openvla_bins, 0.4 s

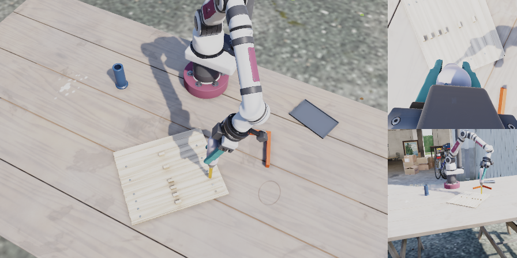R 43 70 1069, -41 47 79, 12 -82 55, 36. Camera 1091, 0 -56 -83

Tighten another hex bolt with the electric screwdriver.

127 130 131 128 128 128 82
